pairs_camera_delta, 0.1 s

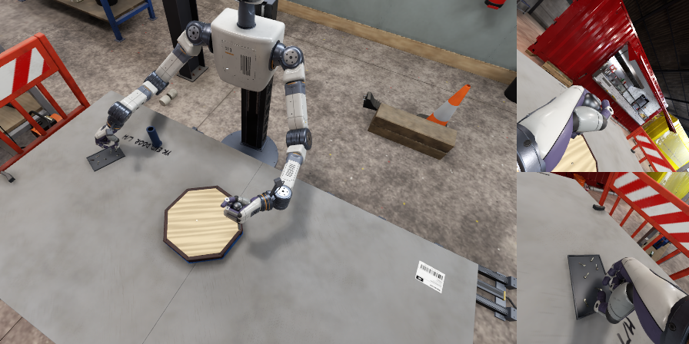R -696 -111 1234, -4 67 74, -100 -2 -4, 4, tips 18 33 107, 18 61 108, 7 43 74, -10 40 66, -22 39 60. L -128 105 874, -96 -27 5, 24 -72 65, 0, tips 37 -65 102, 20 -35 72, 5 -33 72, -9 -29 69, -21 -28 67. Base. Camera 1048, 5 -54 -84

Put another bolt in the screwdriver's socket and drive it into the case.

R: position x=-11 y=+7 z=+17 rotation rx=-0.4 ry=+4.3 rz=+6.7 grip=+1 thumb thumb_x=+0 thumb_y=+0 thumb_z=+0 index index_x=+0 index_y=+0 index_z=+0 middle middle_x=+0 middle_y=+0 middle_z=+0 ring ring_x=+0 ring_y=+0 ring_z=+0 little little_x=+0 little_y=+0 little_z=+0 | L: position x=+0 y=-1 z=+0 rotation rx=-0.1 ry=+0.3 rz=-0.2 thumb thumb_x=-2 thumb_y=-9 thumb_z=-5 index index_x=+2 index_y=-8 index_z=-18 middle middle_x=-1 middle_y=-11 middle_z=-17 ring ring_x=-1 ring_y=-12 ring_z=-17 little little_x=-1 little_y=-13 little_z=-21 | base forward=+0 left=+0 turn_left=+0.0
